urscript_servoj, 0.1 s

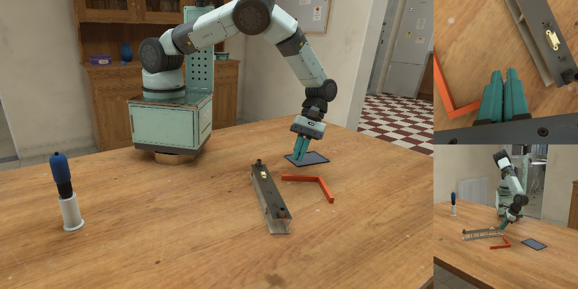R joints -69 63 32 88 -62 69 -53, 108 460 102, 45 -23 -86, 1 -97 26, 6. Camera 911 387 472, -89 -21 -40, -24 97 2
servoj([-1.1957, 1.1020, 0.5639, 1.5428, -1.0875, 1.2116, -0.9260])
rq_move(238)

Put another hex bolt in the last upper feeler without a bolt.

servoj([-1.2005, 1.0915, 0.4808, 1.5605, -1.0954, 1.2498, -0.7894])
rq_move(255)
